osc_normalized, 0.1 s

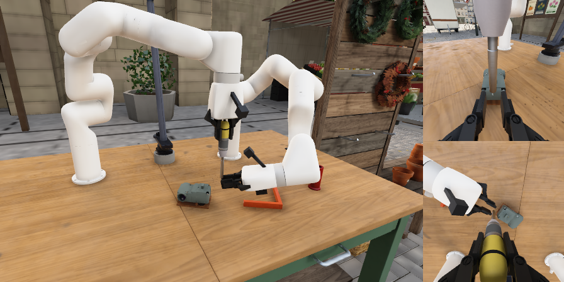R 438 94 267, 0 0 -100, 3 -100 0, 31. L 450 115 95, -52 -82 -24, -85 53 0, 24. Camera 1054 -230 480, -86 39 -33, 41 91 3

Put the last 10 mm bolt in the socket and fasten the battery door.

[0.000, 0.000, 0.000, 0.000, 0.000, 0.000, 1.00, 0.006, 0.019, -0.031, 0.000, 0.000, 0.000, 0.01]
